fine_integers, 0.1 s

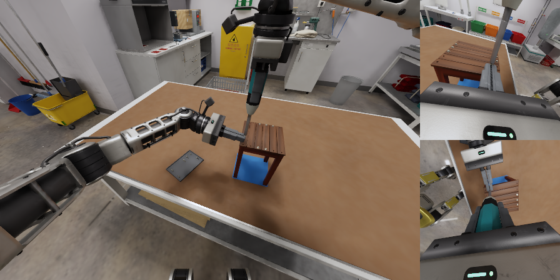R 459 -116 368, 1 0 -100, 96 -27 1, 34. L 464 -105 211, -29 -94 -17, -96 30 0, 2. Base. Head 0 44. Camera 122 0 531, 72 0 -70, 0 -100 0
45888,-11567,36821,25019,18888,114,3399,46404,-10547,21133,10874,-14744,9193,175,0,0,0,-11,7696

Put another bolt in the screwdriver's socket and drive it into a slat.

45891,-11621,36254,25024,18885,112,112,46411,-10508,20858,10942,-14786,9148,1,1,4,1,-14,7689
